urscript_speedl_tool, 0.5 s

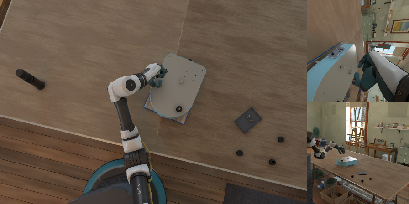R 47 1109 319, 70 69 -17, 23 1 97, 7, tips 18 31 107, 18 63 108, 7 43 74, -10 40 66, -21 39 60. Base. Camera 1259, 0 98 19, 100 0 0

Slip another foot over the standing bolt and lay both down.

speedl(in_tool([-0.006, -0.001, -0.008, 0.00, 0.23, -0.01]), a=5)
rq_move(236)
set_thumb([0.000, 0.000, 0.000])
set_index([0.000, 0.000, 0.000])
set_middle([0.000, 0.000, 0.000])
set_ring([0.000, 0.000, 0.000])
set_little([0.000, 0.000, 0.000])
set_base([0.000, 0.000, 0.000])
